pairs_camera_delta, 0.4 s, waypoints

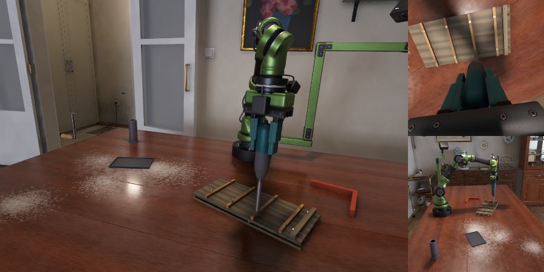R 136 23 562, -4 96 26, 76 20 -61, 34. Camera 371, 3 -96 -27

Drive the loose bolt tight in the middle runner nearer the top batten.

position x=-1 y=+5 z=+1 rotation rx=-0.2 ry=-0.1 rz=+0.4 grip=-10
